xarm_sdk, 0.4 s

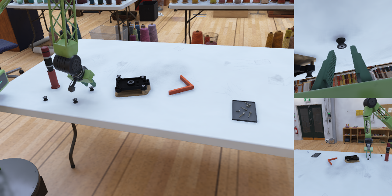R 621 187 29, 18 59 -79, -95 30 0, 34. Base. Camera 946 -993 653, -3 85 -52, 100 0 -7
arm.set_servo_cartesian([620.6, 186.9, 29.4, 179.7, 38.2, -107.5])
arm.set_gripper_position(277)
base.move(0.0, 0.0, 0.0)

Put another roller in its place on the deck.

arm.set_servo_cartesian([620.2, 186.5, 25.9, 179.7, 38.2, -107.5])
arm.set_gripper_position(244)
base.move(0.0, 0.2, 0.0)
